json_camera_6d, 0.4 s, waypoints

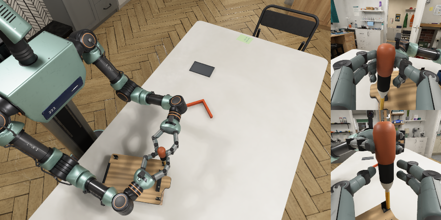R -16 203 926, 62 -67 41, 78 49 -39, 38, tips 0 -27 145, 12 28 147, -12 28 147. L -12 166 893, -31 81 -50, -95 -23 21, 27, tips 0 22 144, 12 -22 146, -12 -23 146. Base. Camera 1088, -5 -56 -83
{"right": {"position": [-0.016, 0.203, 0.926], "rotation": [-0.060, -0.557, -0.829, 0.782, 0.490, -0.386], "gripper": 0.038, "thumb": [0.000, -0.027, 0.145], "index": [0.012, 0.028, 0.147], "middle": [-0.012, 0.028, 0.147]}, "left": {"position": [-0.012, 0.166, 0.893], "rotation": [-0.057, -0.541, -0.839, -0.948, -0.234, 0.215], "gripper": 0.027, "thumb": [0.000, 0.022, 0.144], "index": [0.012, -0.022, 0.146], "middle": [-0.012, -0.023, 0.146]}, "base": [0.000, 0.000, 0.000]}

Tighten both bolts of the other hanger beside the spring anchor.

{"right": {"position": [-0.017, 0.200, 0.923], "rotation": [-0.062, -0.557, -0.828, 0.782, 0.489, -0.387], "gripper": 0.044, "thumb": [0.000, -0.031, 0.145], "index": [0.012, 0.030, 0.147], "middle": [-0.012, 0.030, 0.147]}, "left": {"position": [-0.013, 0.164, 0.890], "rotation": [-0.055, -0.542, -0.839, -0.948, -0.235, 0.214], "gripper": 0.012, "thumb": [0.000, -0.009, 0.128], "index": [0.012, 0.003, 0.136], "middle": [-0.012, 0.003, 0.136]}, "base": [0.000, 0.000, 0.000]}
